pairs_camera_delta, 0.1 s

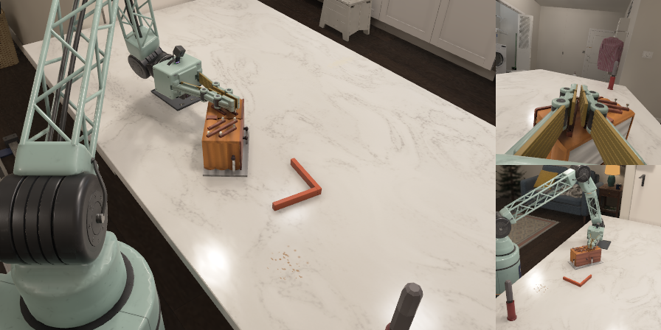R -47 -166 1251, 75 44 -50, -66 47 -58, 6. Base. Camera 822, 0 -76 -65

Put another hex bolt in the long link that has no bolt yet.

position x=+0 y=+2 z=+1 grip=-1 | base forward=+0 left=+0 turn_left=+0.0
